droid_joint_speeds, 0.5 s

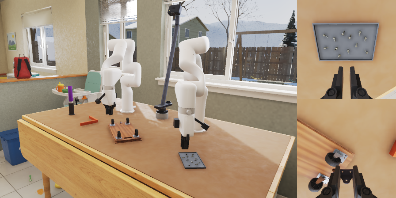R joints 18 -3 10 141 1 41 25, 414 -144 112, 0 0 -100, 3 -100 0, 22. L joints 34 14 -54 131 17 42 101, 485 481 91, 0 0 -100, 73 68 0, 12. Camera 1305 929 500, -76 -62 -21, -64 77 2

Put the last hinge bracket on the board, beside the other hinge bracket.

[0.04, -0.10, 0.16, 0.25, 0.06, -0.15, 1.16, 0.82, 0.00, 0.00, 0.00, 0.00, 0.00, 0.00, 0.00, 0.87]
